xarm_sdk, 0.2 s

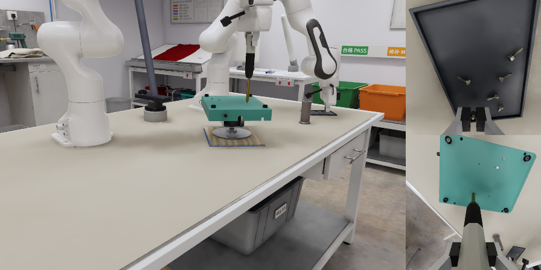R 443 36 335, 1 2 -100, -83 56 0, 28. L 508 645 28, 4 3 -100, -52 85 0, 6. Camera 1067 -963 345, -61 74 -28, 77 64 2
right.set_servo_cartesian([443.2, 36.4, 334.6, 179.7, 1.2, -124.1])
right.set_gripper_position(296)
left.set_servo_cartesian([508.5, 645.0, 27.8, 179.9, 2.8, -148.7])
left.set_gripper_position(66)

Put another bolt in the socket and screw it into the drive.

right.set_servo_cartesian([443.3, 36.5, 334.2, 179.7, 1.2, -124.0])
right.set_gripper_position(1)
left.set_servo_cartesian([509.1, 642.4, 20.7, 179.9, 2.8, -148.7])
left.set_gripper_position(45)
